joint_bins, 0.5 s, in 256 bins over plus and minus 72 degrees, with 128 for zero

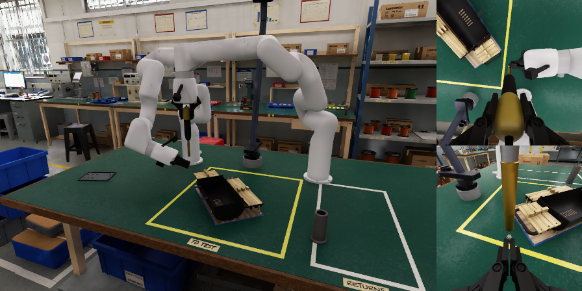R joints 4 10 -25 151 48 82 -167, 287 -243 85, -28 86 -42, 95 31 0, 2. L joints 48 27 29 70 -13 87 -97, 280 -220 316, 0 0 -100, 13 -99 0, 35. Camera 1280 342 530, -88 -37 -30, -38 92 -2

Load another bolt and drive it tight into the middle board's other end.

128 128 128 128 128 128 128 0 127 127 128 134 128 124 128 0
